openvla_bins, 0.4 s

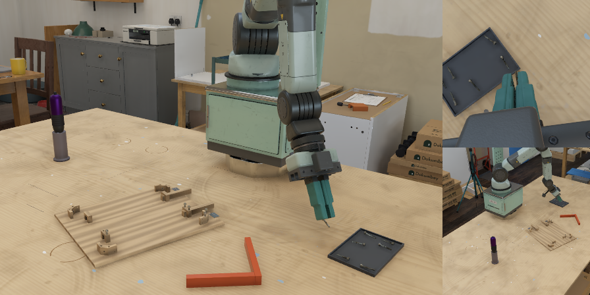R 203 128 878, 19 96 -21, -93 10 -36, 6. Camera 485, 2 -95 -33

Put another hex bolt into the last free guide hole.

96 117 128 157 210 160 1
